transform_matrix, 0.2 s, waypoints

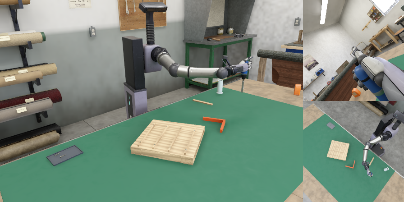R 420 -654 310, 86 49 15, 49 -87 5, 0, tips 57 79 66, 18 37 76, 4 31 71, -9 35 71. Base. Camera -729 -1760 654, 37 85 -37, 91 -41 -4
matrix: -0.152 0.486 0.860 0.420 -0.029 -0.872 0.488 -0.654 0.988 0.049 0.147 0.310; gripper: 0.000; thumb: 0.057 0.079 0.066; index: 0.018 0.037 0.076; middle: 0.004 0.031 0.071; ring: -0.009 0.035 0.071
base: 0.000 0.000 0.000

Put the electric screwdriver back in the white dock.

matrix: -0.150 0.485 0.862 0.420 -0.030 -0.873 0.486 -0.654 0.988 0.047 0.145 0.310; gripper: 0.001; thumb: 0.054 0.081 0.067; index: 0.018 0.036 0.070; middle: 0.004 0.031 0.064; ring: -0.009 0.034 0.067
base: 0.031 0.012 0.000
